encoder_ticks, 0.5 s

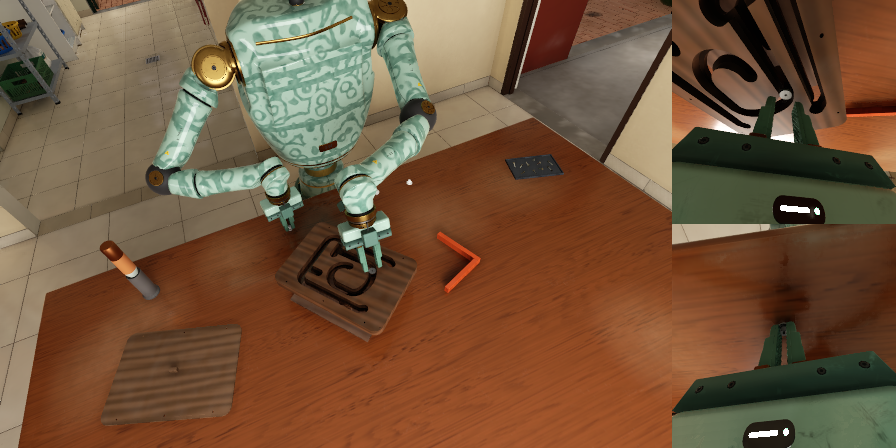R joints 32 50 -66 131 77 -111 100, 282 -197 16, 0 0 -100, -12 99 0, 9. L joints 70 -4 -71 63 70 -101 90, 577 -55 108, 34 -2 -94, 6 100 0, 24. Torso joints 316. Base. Camera 1044 -242 840, -64 16 -75, 37 92 -11
2415,2622,1291,3541,2927,787,3189,9,2841,2000,1241,2770,2841,901,3068,24,316,0,0,2048

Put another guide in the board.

2415,2622,1291,3540,2927,787,3189,7,2864,2004,1263,2802,2881,840,3098,24,317,0,0,2048
